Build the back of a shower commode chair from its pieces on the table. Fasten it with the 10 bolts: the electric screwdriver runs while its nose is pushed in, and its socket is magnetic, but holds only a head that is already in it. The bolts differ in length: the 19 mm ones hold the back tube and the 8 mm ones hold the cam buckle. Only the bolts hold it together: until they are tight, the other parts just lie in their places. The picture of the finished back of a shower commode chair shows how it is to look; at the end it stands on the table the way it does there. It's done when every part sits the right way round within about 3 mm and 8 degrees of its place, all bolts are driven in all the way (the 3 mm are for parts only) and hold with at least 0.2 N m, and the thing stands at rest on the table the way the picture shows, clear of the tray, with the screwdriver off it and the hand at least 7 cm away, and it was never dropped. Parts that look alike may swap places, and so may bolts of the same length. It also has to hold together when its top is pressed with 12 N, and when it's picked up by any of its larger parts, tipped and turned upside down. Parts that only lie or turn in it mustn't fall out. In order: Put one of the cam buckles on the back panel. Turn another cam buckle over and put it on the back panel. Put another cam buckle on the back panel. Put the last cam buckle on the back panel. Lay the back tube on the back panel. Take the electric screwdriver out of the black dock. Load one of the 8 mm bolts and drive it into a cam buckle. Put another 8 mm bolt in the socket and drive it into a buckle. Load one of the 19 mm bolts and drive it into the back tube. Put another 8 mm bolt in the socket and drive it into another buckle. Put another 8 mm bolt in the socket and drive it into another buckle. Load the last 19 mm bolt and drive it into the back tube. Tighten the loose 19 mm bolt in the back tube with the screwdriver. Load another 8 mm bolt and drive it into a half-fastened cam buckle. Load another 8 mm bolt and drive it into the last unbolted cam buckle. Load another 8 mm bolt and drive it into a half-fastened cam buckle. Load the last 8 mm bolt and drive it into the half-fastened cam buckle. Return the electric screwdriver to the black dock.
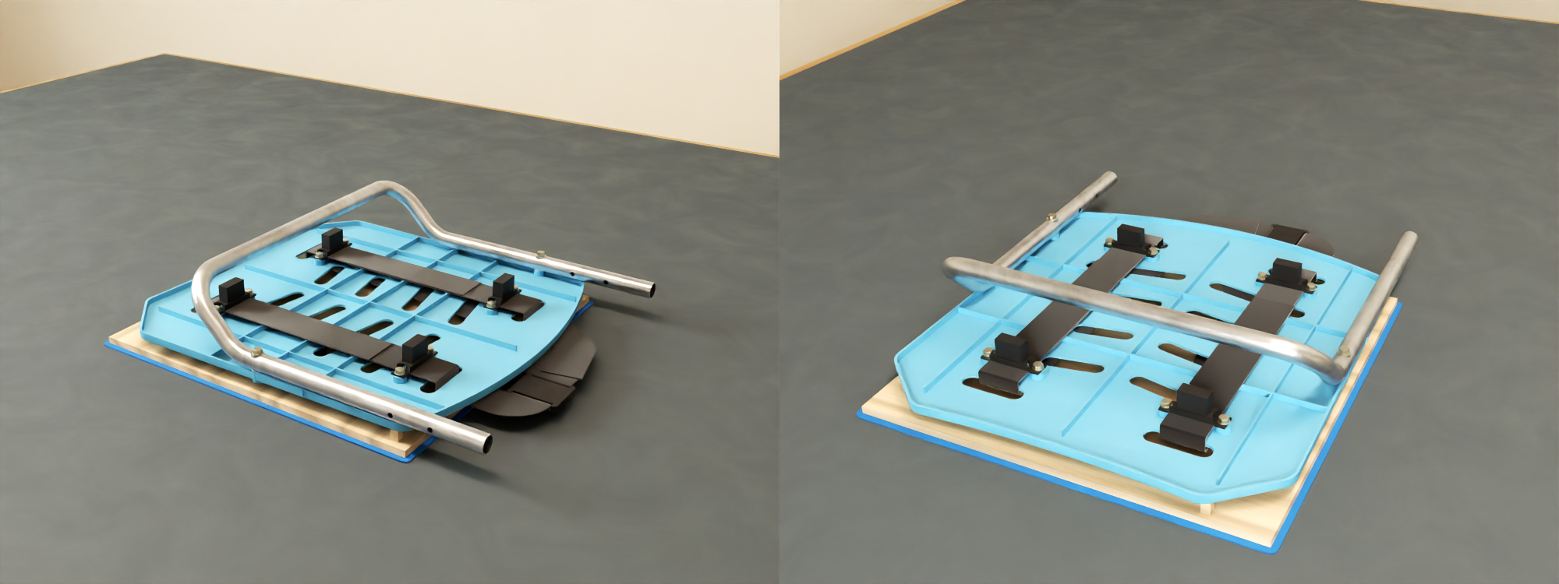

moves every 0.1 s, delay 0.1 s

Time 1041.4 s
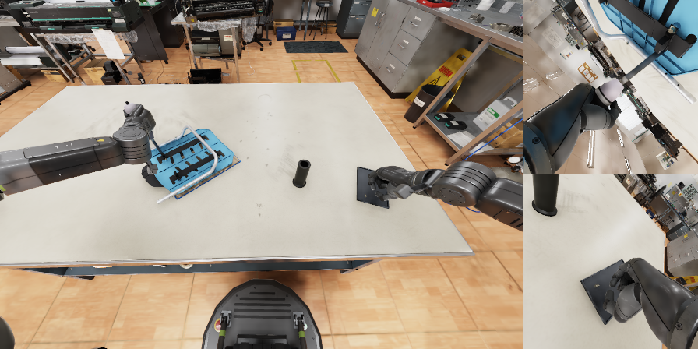C553 R591623324501600498480503598000t518536607i518558608m506544574r490540566l479540559e636553237 L390588372411512545454487412000t536437603i520464570m505466570r491469565l479471564e375550274

L500498499
hold
Ll499489483
hold
hold
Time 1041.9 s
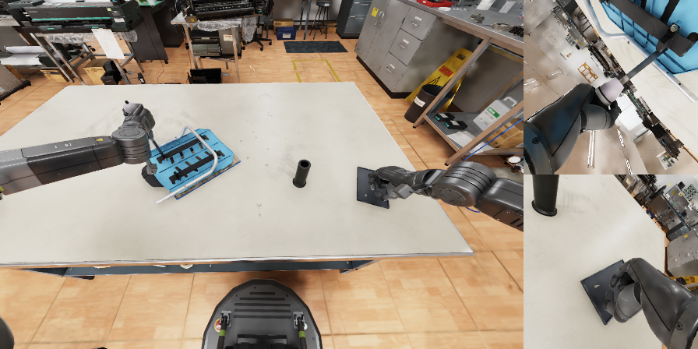C553 R591623324501600498480503598000t518536607i518558608m506544574r490540566l479540559e636553237 L390587372411512545454487412000t536437603i520464570m505466570r491469565l478471564e375550274

hold
Lr499487488
hold
Li500490486
hold
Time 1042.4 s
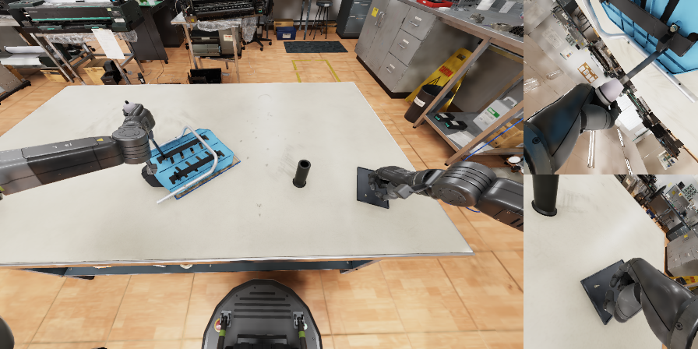C553 R591623324501600498480503598000t518536607i518558608m506544574r490540566l479540559e636553237 L390587372411512545454487412000t536437603i520464570m505466570r491469565l478471563e375550274

Lm500488489
hold
hold
Li501490485
hold
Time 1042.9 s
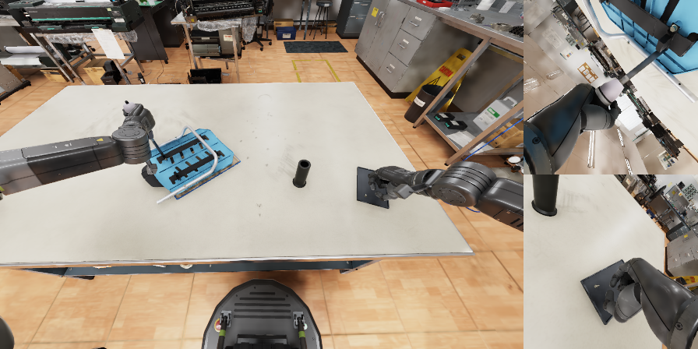C553 R591623324501600498480503598000t518536607i518558608m506544574r490540566l479540559e636553237 L390587372411512545454487412000t535437603i519464570m506466570r491469565l478471563e375550274

hold
Lr498487489
hold
hold
hold
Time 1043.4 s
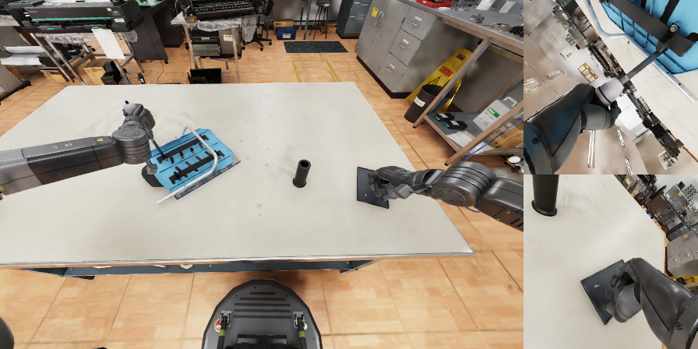C553 R591623324501600498480503598000t518536607i518558608m506544574r490540566l479540559e636553237 L390587372411512545454487412000t535437603i519464570m506466570r491469565l478471563e375550274

hold
Li502490485
hold
hold
hold
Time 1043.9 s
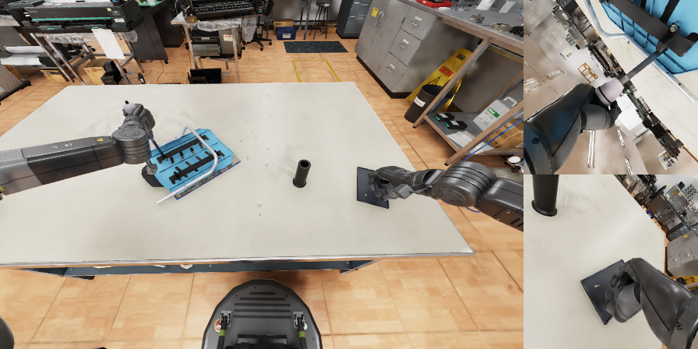C553 R591623324501600498480503598000t518536607i518558608m506544574r490540566l479540559e636553237 L390587372411512545454487412000t536437603i520464570m506466570r491469565l478471563e375550274

hold
Ll500488484
hold
hold
hold
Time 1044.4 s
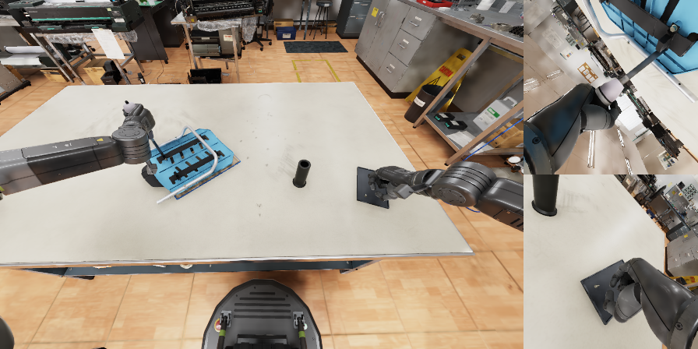C553 R591623324501600498480503598000t518536607i518558608m506544574r490540566l479540559e636553237 L390587372411512545454487412000t536437603i520464570m506466570r491469565l479471564e375550274

hold
hold
Li501490485
hold
hold
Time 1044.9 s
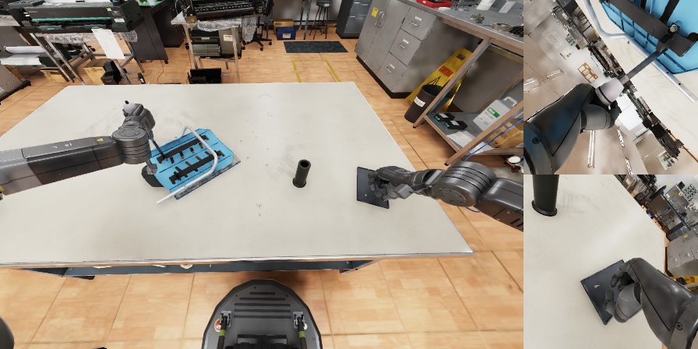C553 R591623324501600498480503598000t518536607i518558608m506544574r490540566l479540559e636553237 L390587372411512545454487412000t536437603i520464570m506466570r491469565l479471564e375550274

hold
hold
hold
hold
hold
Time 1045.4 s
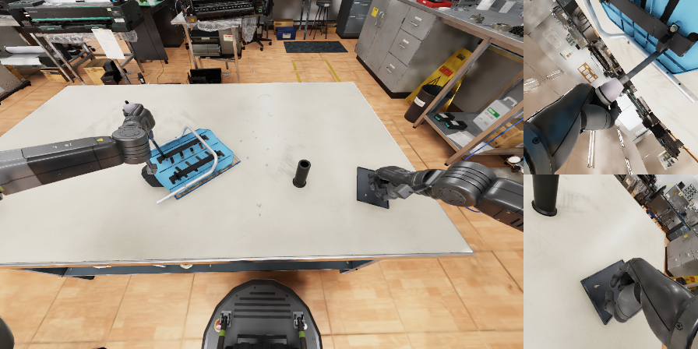C553 R591623324501600498480503598000t518536607i518558608m506544574r490540566l479540559e636553237 L390587372411512545454487412000t536437603i520464570m506466570r491469565l479471564e375550274

hold
hold
Ll499489484
hold
hold
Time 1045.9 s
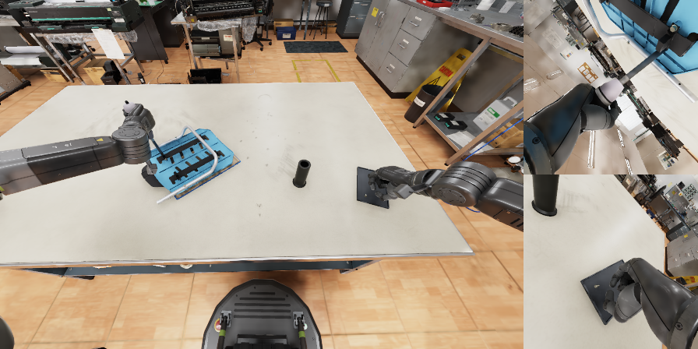C553 R591623324501600498480503598000t518536607i518558608m506544574r490540566l479540559e636553237 L390587372411512545454487412000t536437603i520464570m506466570r491469565l479471564e375550274

Lm499488490
hold
hold
Re500496501
Lm500488490r499487488
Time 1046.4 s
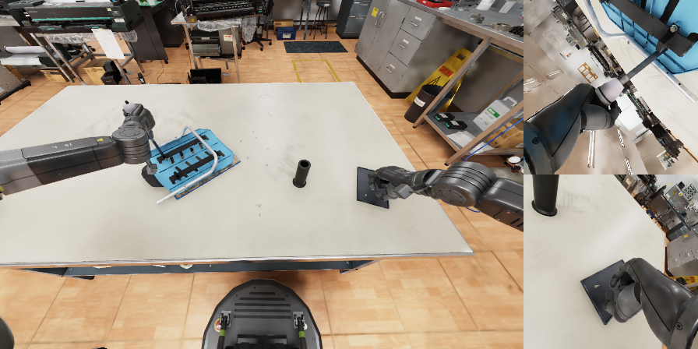C553 R591623324501600498480503598000t518536607i518558608m506544574r490540566l479540559e636553237 L390587372411512545454487412000t536437603i520464570m505466570r491469565l478471564e375550274

hold
Re500495502
Le499502501
Re500492503
R500500498500501500500 Le499504501
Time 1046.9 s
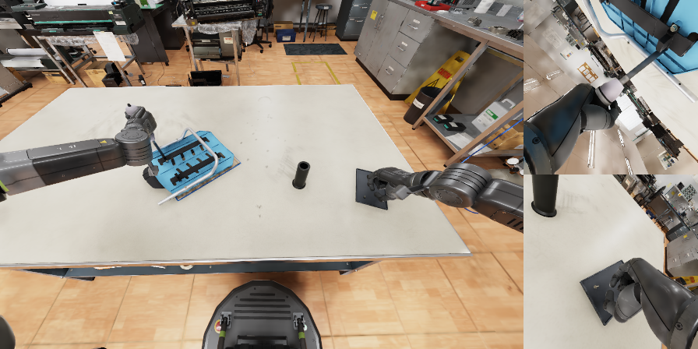C553 R591624324501600497480503598000t518536607i518558608m506544574r490540566l479540559e636552237 L390588372411512545454487412000t536437603i520464570m505466570r491469565l478471564e375549274

R499495500501507500500e499485505 L500496499
R498502496499514499500 L500499499e498506500
R496495498500523499500e498485514 L500494499
R496500495499530499500 L500498499m500488489e498505499
R495494497500534499500e494480529 L499493499
